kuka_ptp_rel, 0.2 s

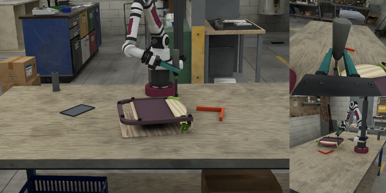R joints 26 28 128 30 93 -6, 280 86 197, 0 91 -41, 100 0 0, 34. Camera 2108 45 635, -95 -6 -29, -5 100 -3

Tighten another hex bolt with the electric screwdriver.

PTP_REL {A1 0.22, A2 0.04, A3 -0.04, A4 -0.23, A5 0.10, A6 -0.09}
GRIP(0.0)
